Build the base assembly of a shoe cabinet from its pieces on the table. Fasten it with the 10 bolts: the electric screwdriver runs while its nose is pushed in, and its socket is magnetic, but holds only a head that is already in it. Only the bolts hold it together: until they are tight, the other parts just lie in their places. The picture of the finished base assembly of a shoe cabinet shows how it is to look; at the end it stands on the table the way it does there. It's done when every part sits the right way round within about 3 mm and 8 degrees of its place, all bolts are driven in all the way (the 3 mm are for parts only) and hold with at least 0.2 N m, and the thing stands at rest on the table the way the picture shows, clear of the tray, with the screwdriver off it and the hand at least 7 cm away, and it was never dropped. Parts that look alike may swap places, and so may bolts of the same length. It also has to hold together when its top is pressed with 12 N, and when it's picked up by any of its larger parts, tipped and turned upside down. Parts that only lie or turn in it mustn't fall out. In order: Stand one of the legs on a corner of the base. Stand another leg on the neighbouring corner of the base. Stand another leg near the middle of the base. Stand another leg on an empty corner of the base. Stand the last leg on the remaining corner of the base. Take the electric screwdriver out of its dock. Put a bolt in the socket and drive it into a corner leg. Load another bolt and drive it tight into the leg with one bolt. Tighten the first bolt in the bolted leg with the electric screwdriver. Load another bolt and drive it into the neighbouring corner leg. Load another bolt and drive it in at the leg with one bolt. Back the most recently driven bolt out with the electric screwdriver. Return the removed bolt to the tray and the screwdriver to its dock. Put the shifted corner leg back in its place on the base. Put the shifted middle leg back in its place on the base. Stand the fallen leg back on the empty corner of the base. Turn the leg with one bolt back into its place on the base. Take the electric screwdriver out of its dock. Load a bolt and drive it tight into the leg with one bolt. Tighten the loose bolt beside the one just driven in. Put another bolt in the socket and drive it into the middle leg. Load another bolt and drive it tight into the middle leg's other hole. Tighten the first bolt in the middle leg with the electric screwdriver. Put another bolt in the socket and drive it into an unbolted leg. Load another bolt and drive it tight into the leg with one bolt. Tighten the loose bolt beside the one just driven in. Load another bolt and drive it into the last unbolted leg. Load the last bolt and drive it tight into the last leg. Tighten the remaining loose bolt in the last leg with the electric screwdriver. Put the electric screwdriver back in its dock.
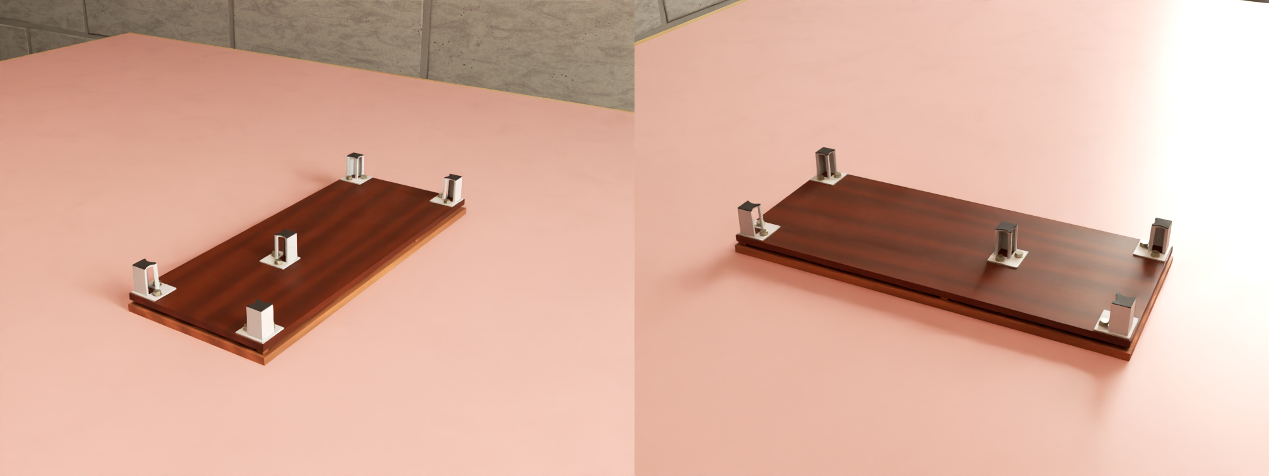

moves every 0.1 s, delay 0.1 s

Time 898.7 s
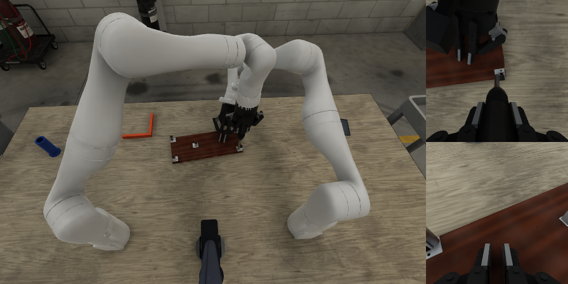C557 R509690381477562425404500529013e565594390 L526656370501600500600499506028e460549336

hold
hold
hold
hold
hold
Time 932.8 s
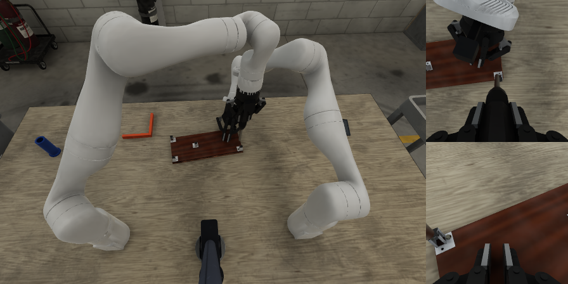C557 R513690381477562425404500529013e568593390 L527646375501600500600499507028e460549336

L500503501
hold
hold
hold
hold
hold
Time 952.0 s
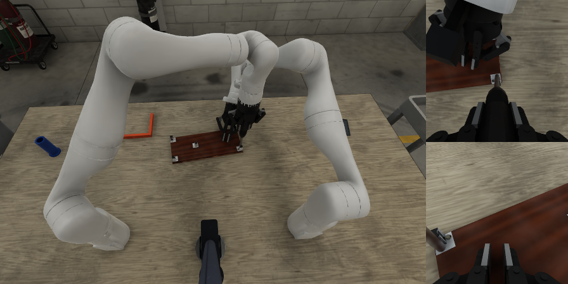C557 R513690381477562425404500529013e568593390 L528656373501600500600499506028e462552338

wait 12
L500502500
L499505500
L499507500
L499507499
L499506499
hold
hold
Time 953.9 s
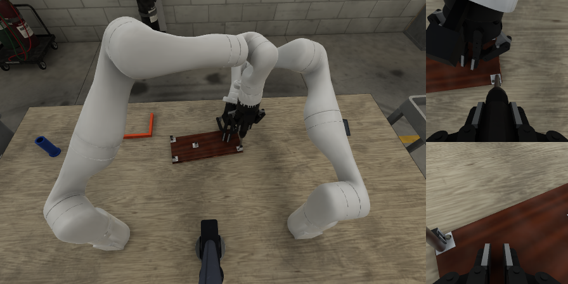C557 R513690381477562425404500529013e568593390 L528657373501600500600499506028e462552338

hold
hold
hold
hold
hold
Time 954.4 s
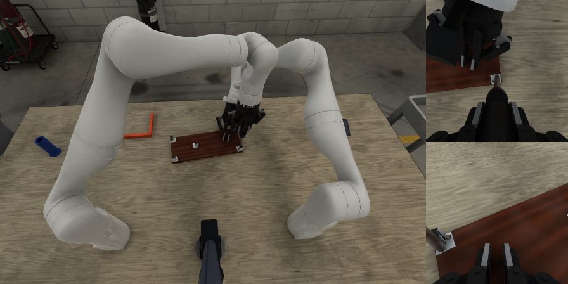C557 R513690381477562425404500529013e568593390 L528657373501600500600499506028e462552338

hold
hold
hold
hold
hold
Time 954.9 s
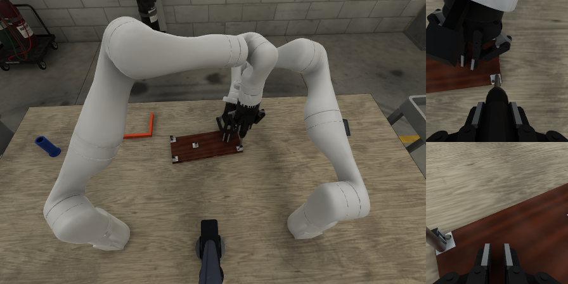C557 R513690381477562425404500529013e568593390 L528657373501600500600499506028e462552338

hold
hold
L499505499
hold
hold
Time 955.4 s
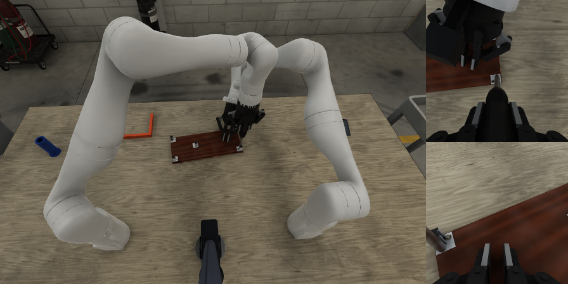C557 R513690381477562425404500529013e568593390 L528657373501600500600499507028e462552338

L499505499
hold
hold
L499506500
hold
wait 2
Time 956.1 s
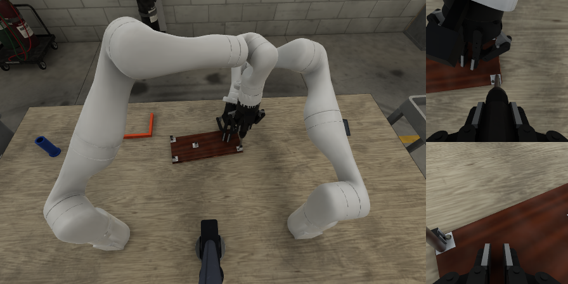C557 R513690381477562425404500529013e568593390 L528658373501600500600499506028e462552338

L499504499
L500501500
L500498500
L500499500
hold
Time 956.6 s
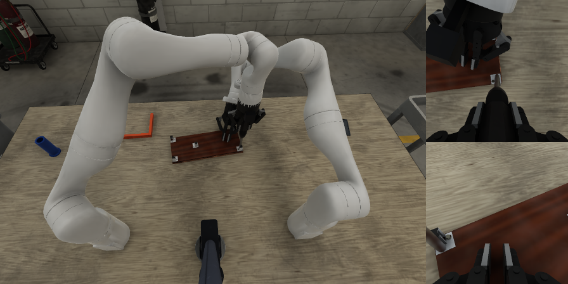C557 R513690381477562425404500529013e568593390 L528657373501600500600499506028e462552338

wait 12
L500499500
L500498500
L500496500
L500493500
L500490501
L500488502
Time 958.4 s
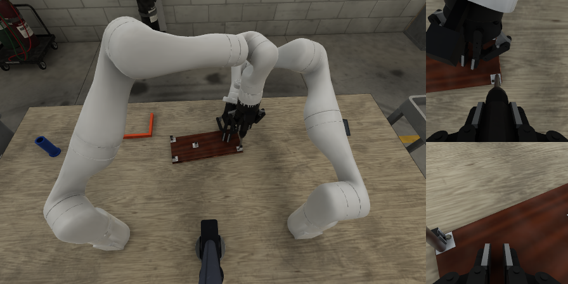C557 R513690381477562425404500529013e568593390 L528656373501600500600499506028e461551338

L499491501
L499491501
L498490499
L496491496
L495494493
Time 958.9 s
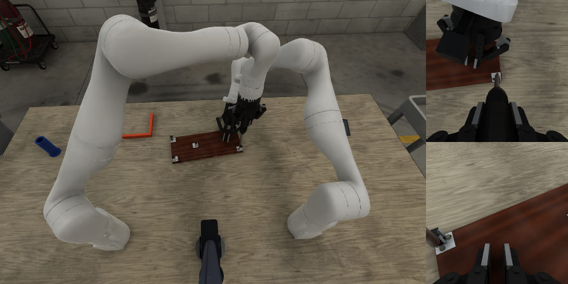C557 R513690381477562425404500529013e568593390 L527651373501600500600499506028e460550337

L495495492
L496496493
L497497495
hold
hold
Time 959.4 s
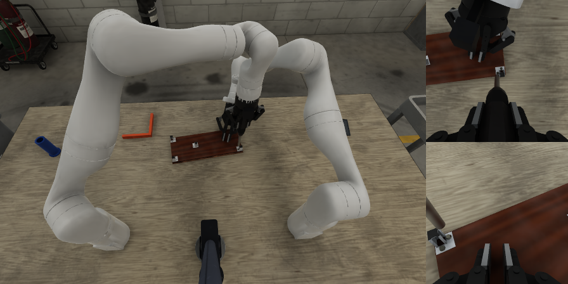C557 R513690381477562425404500529013e568593390 L525649370501600500600499506028e458547335

hold
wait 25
L500500500
L499501500
L499504500
L500506500
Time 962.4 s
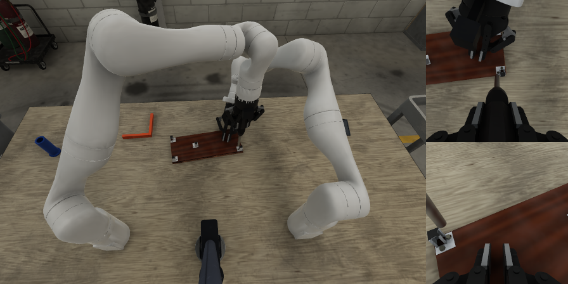C557 R513690381477562425404500529013e568593390 L525650370501600500600499506028e458547335

L500507500
L501507500
L501507500
L501506500
L501504500
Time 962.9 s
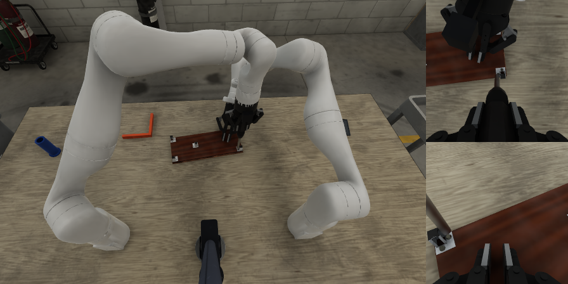C557 R513690381477562425404500529013e568593390 L525653370501600500600499506028e459548335

hold
L500501500
L500501500
L500502500
L500503500
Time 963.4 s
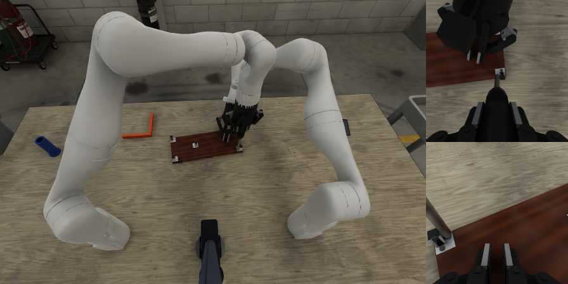C557 R513690381477562425404500529013e568593390 L525655370501600500600499506028e460549336

L500503500
L500503500
L500503500
L499504500
L499506499
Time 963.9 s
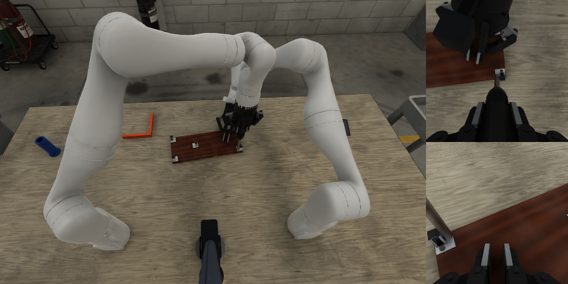C557 R513690381477562425404500529013e568593390 L525656370501600500600499506028e460549336

L499507499
L499507499
L498507499
hold
L498504499
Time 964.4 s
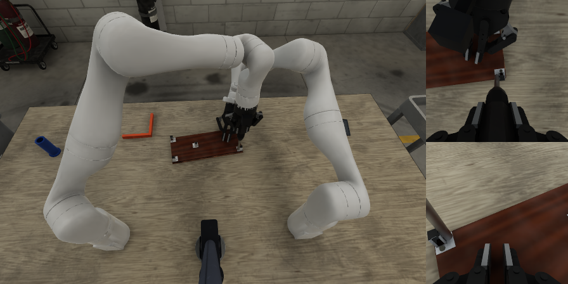C557 R513690381477562425404500529013e568593390 L525657370502600499600498506028e460549336

L499504499
L499505500
L499505501
hold
hold
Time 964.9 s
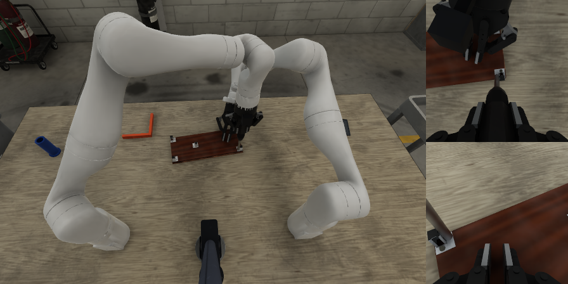C557 R513690381477562425404500529013e568593390 L525657370502600499600498506028e460549336

hold
L499503500
L500499501
L500498501
L500499501
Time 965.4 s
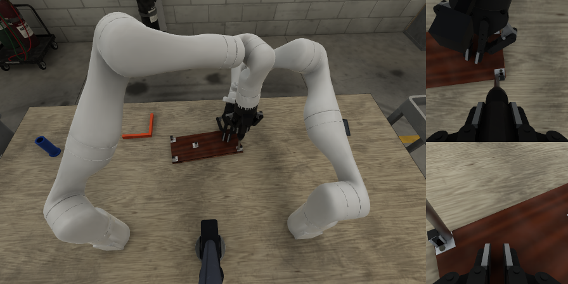C557 R513690381477562425404500529013e568593390 L526657370501600499600499506028e460549336

hold
hold
hold
hold
hold
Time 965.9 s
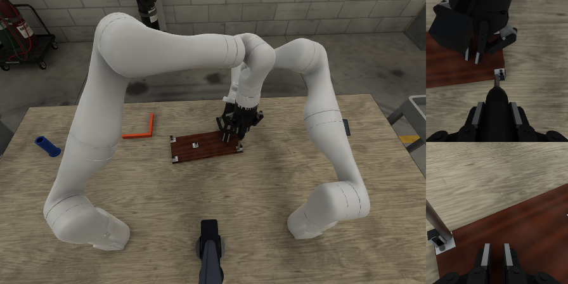C557 R513690381477562425404500529013e568593390 L526657370501600499600499506028e460549336

hold
hold
hold
hold
hold
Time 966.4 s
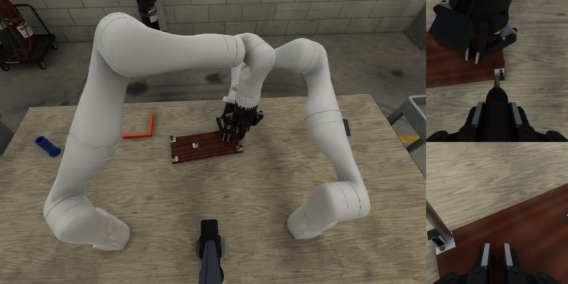C557 R513690381477562425404500529013e568593390 L526657370501600499600499506028e460550336

hold
hold
L500501500
L499504499
L499506499
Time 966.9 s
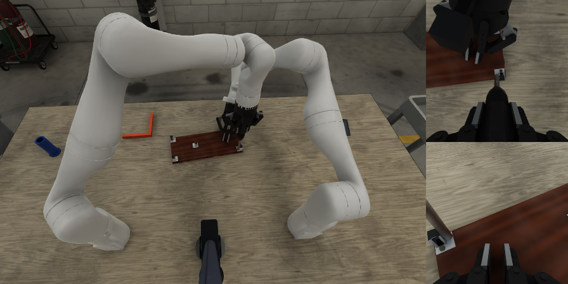C557 R513690381477562425404500529013e568593390 L526657370501600499600499506028e460550336

L498507500
hold
hold
hold
L499506499
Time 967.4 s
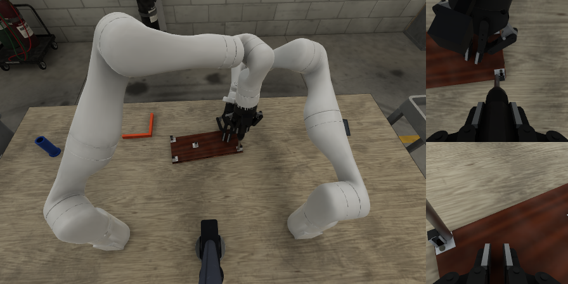C557 R513690381477562425404500529013e568593390 L525657370502600499600498506028e460549337

hold
L499506499
hold
hold
hold
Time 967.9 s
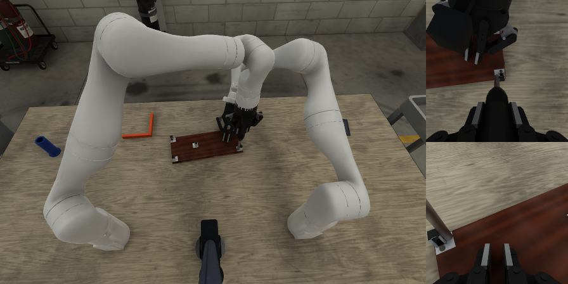C557 R513690381477562425404500529013e568593390 L526657370502600500600498506028e460549336

L498506499
hold
hold
hold
hold
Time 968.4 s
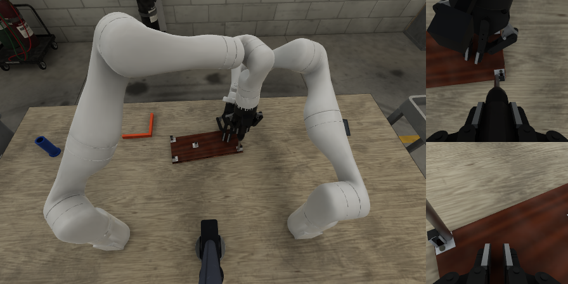C557 R513690381477562425404500529013e568593390 L526657370502600500600498507028e460549336

hold
L498506500
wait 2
L499503500
L499500501
L499499501
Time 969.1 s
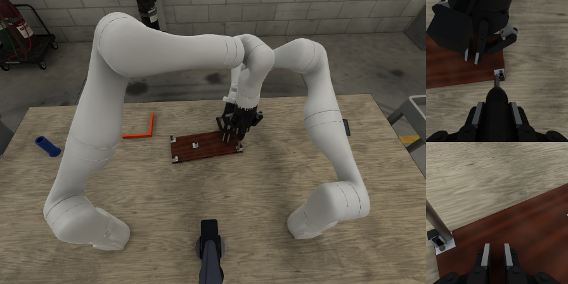C557 R513690381477562425404500529013e568593390 L526657370502600499600498506028e460549336

hold
hold
hold
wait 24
L500500500
hold
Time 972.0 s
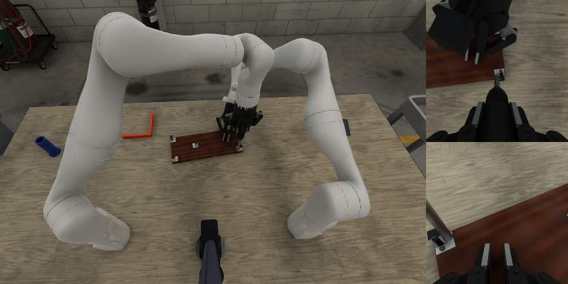C557 R513690381477562425404499529013e568593390 L525657370502600499600498506028e460549337

L500498500
L500496500
L499493500
L499491500
R500500501 L498488500
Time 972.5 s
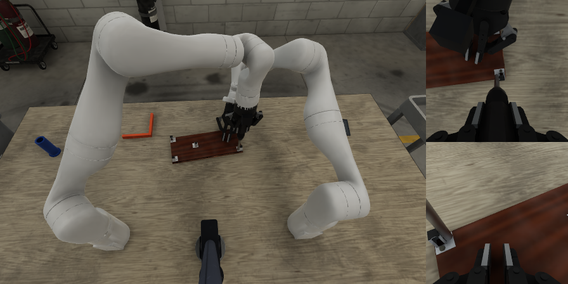C557 R512690381477562425404499529013e568593390 L525656370502600499600498506028e460549336

R501497501 L500490498500500501500
R501492503 L499489498
R502486507 L499488499
R505483511500501499500 L499489500
R512482514501502497500 L500491500
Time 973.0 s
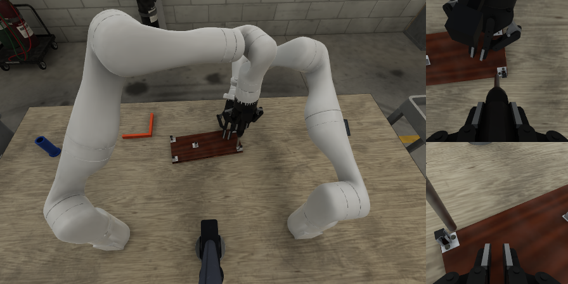C557 R514685384477562425404500529013e568591390 L524650370500600500600500507028e458547334

R522484515502504494496 L501494500
R532488515503507490500
R542494513504510487500
R549498512506513484500
R553499512506515483500 L500499500
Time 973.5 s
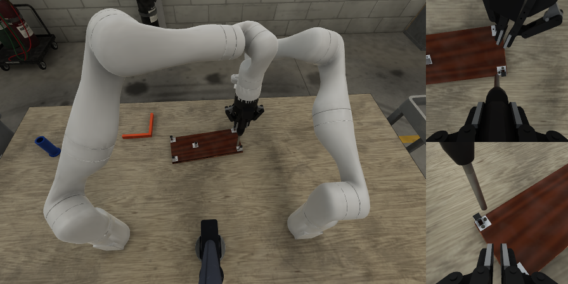C557 R532680391480571433412516544008e576580385 L524649370501600500600499507028e458547334

R554500512507516483500
R556501512507517483500
R556501511507517484500
R557501510507517485500e513475482
R555499510508518485500
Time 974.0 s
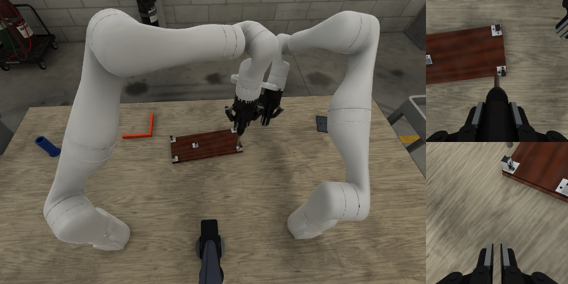C557 R559680397484583446434531568008e584569379 L524649370501600500600499507028e458547334

R554499511508519486500
R554500510508519487500
R556500510509519488500
R555499511509519488500
R555500510509520489500
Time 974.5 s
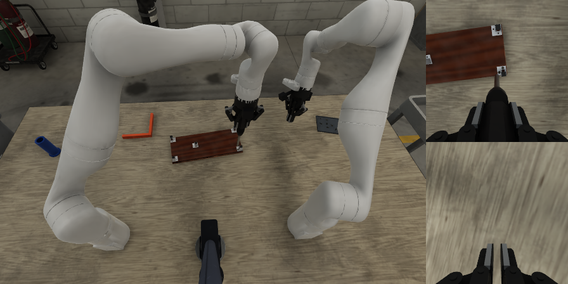C557 R588680402489593464471531590008e591558370 L524649370501600500600499507028e458547334

R554501509510520490500
R556500510510521491500e511490487
R554499510510521492500
R554499511510521493500
R553500510510520494500
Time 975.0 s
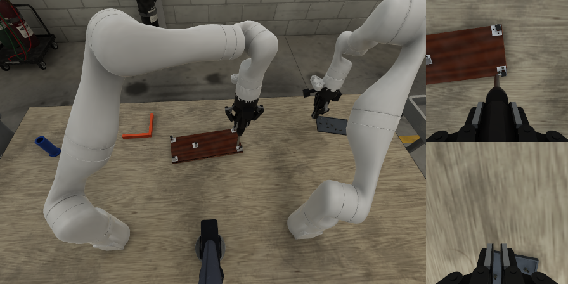C557 R617680408495599484512517598008e598553363 L524649370501600500600499507028e458547334

R548504509510519495500
R539508509508516496500
R527513507506511497500
R516517504504506498500
R507517502502503499500
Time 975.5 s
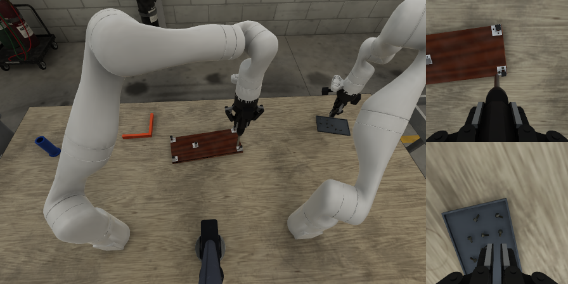C557 R639684412500600498540502591008e607554361 L524648370501600500600499507028e458547334

R502514501
R499508502
hold
hold
hold
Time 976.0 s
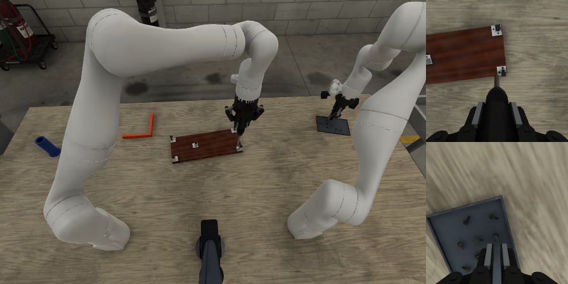C557 R640690412500600499542501591008e609557363 L524649370501600500600499507028e458547334

hold
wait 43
R500501500
R500503500
R500505499
R500508499
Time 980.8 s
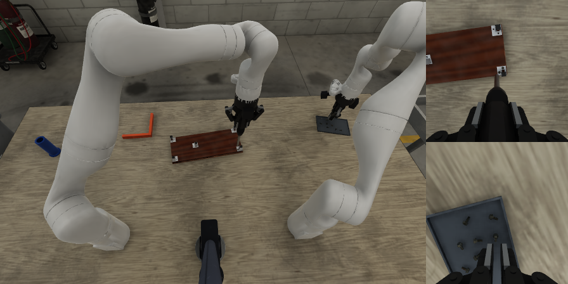C557 R640690412500600499542501591008e609557363 L524649370501600500600499507028e458547334

R501510500
R500509500
R500506500
hold
hold
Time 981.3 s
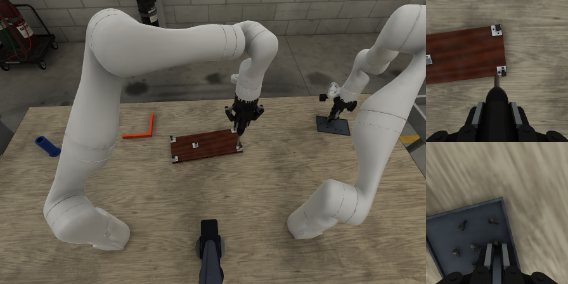C557 R640694412500600499542501591008e610559365 L524649370501600500600499507028e458547334

R500502500500500500495
hold
hold
R500502500500500500494
hold
hold
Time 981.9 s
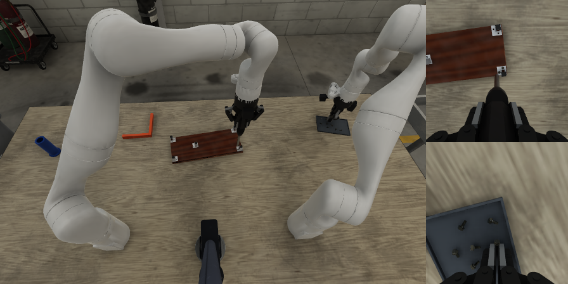C557 R640694412500600499542501591002e610559365 L524649370501600500600499507028e458547334

hold
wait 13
R500501499 L499499500500501499500
R500499500 L495497501500502498500
R500495500 L490493503501504496500e481490501
R499488500 L485489505502508494500
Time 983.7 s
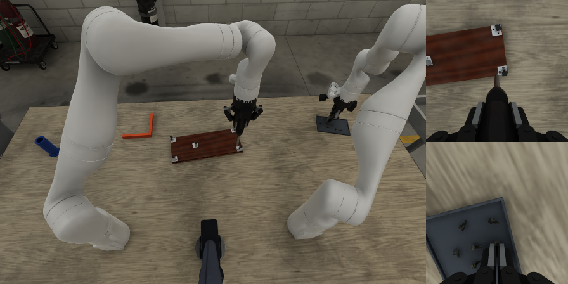C557 R640694412500600499542501591002e610559364 L523648370502600500600498504028e457546334

R496483499500499501500 L480486505503512492500
R488483497499498503500e494490493 L477483507503514490500
R479486495499497505500 L475482508504514489500
R468489492499494507500 L474483507504514490500
R459493489498493509500 L476484505505513490500
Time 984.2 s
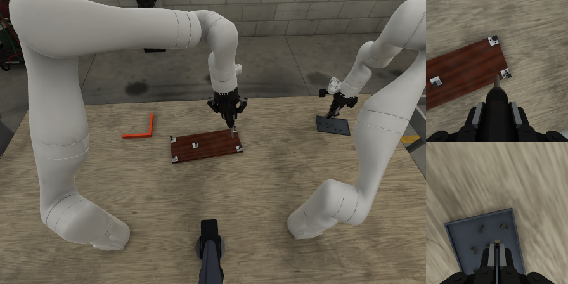C557 R633686411495600498538503592002e608554361 L512641374519598504596482481028e437536331

R451495488498492511500 L477485506505512491500
R447495488499492512500 L478486506505512492500
R448495487499492512500 L479487505505511493500
R449495486499492512500e499495495 L481489505505510493500
R448495485500491512500 L486495505504508494500
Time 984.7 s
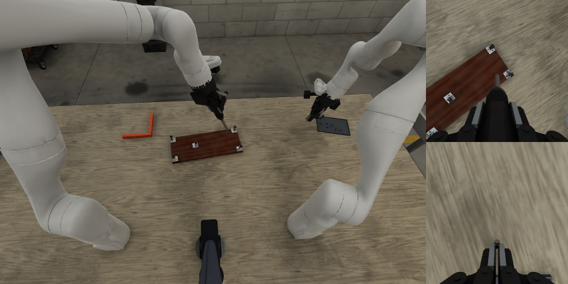C557 R607683404477597494523511597002e607550356 L500633377535593508586471458028e418530324

R447495486500492512500 L492503504503506496500
R448496486500492512500 L498508503502504497500
R449496487500492513500 L502510502
R449495487501493513500 L504509502
R449496487501493513500 L504507501
